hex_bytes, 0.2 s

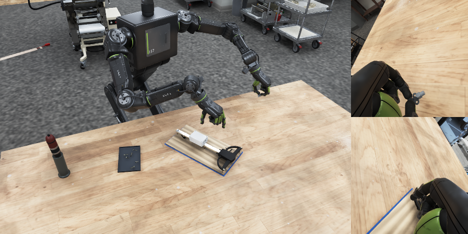R 177 806 975, 2 100 -2, 95 -2 -31, 57, tips 15 -2 125, 15 96 126, 6 43 74, -10 41 66, -22 39 59. L 482 866 1300, 0 100 0, -85 0 52, 0, tips 18 -37 106, 19 -55 108, 7 -44 65, -10 -42 58, -21 -41 52. Base. Camera 907, 0 62 79, 100 -1 0

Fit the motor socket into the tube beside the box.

8008008008008008006758008008008008008008008008008008008008008008008007FE7BA800800800FFF800800800800800800800800800800800800800800800800800800
